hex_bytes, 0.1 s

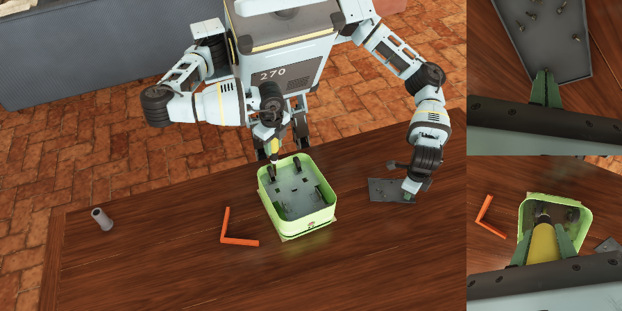R 17 855 727, 0 100 0, 73 0 68, 36. L 465 1087 656, 0 100 0, 65 0 76, 2. Base. Camera 1862, -10 77 63, 99 13 0

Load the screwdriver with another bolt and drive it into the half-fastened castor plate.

802807803800800800C44800800800800800800FFF800800800
